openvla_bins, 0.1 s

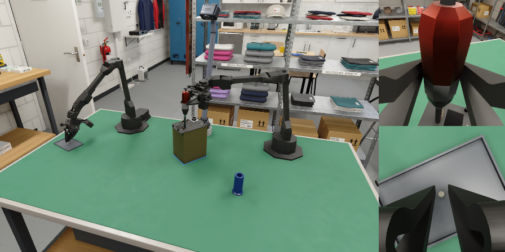R -698 80 1423, -36 91 20, -57 -38 73, 13. L -19 -107 1150, -63 58 -52, -76 -32 57, 33. Camera 1507, 0 -89 -45

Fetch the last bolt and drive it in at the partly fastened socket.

130 127 128 121 123 135 53 128 128 128 128 128 128 87
